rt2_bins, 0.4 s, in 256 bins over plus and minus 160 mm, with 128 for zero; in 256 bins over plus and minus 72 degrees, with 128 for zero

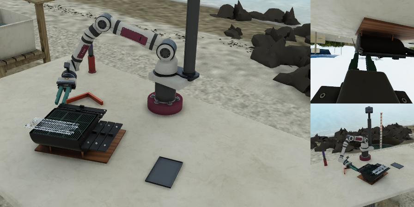R 409 -261 100, 77 56 -30, -59 81 0, 19. Camera 1178 902 839, -68 -55 -49, -64 77 1

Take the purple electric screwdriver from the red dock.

0 128 128 130 128 128 128 196
